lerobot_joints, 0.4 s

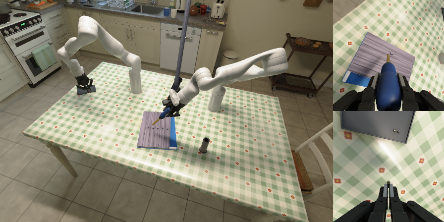R joints -18 43 58 110 -40 63 -33, 277 -624 857, -7 17 -98, -77 61 16, 2. L joints -30 47 -83 104 31 48 -6, 441 53 998, 0 -52 -85, -76 -55 34, 33. Camera 1116 223 1705, -68 -18 -71, -29 96 4
{"right_j1.pos": -18.2, "right_j2.pos": 43.0, "right_j3.pos": 58.2, "right_j4.pos": 110.5, "right_j5.pos": -39.9, "right_j6.pos": 63.0, "right_j7.pos": -32.6, "right_grip.pos": 2, "left_j1.pos": -30.4, "left_j2.pos": 47.3, "left_j3.pos": -82.7, "left_j4.pos": 103.8, "left_j5.pos": 31.2, "left_j6.pos": 47.6, "left_j7.pos": -6.5, "left_grip.pos": 38}

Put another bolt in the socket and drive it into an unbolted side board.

{"right_j1.pos": -14.6, "right_j2.pos": 38.2, "right_j3.pos": 47.0, "right_j4.pos": 113.6, "right_j5.pos": -34.2, "right_j6.pos": 61.4, "right_j7.pos": -11.7, "right_grip.pos": 0, "left_j1.pos": -33.5, "left_j2.pos": 50.2, "left_j3.pos": -83.0, "left_j4.pos": 103.0, "left_j5.pos": 29.9, "left_j6.pos": 46.3, "left_j7.pos": -5.4, "left_grip.pos": 0}
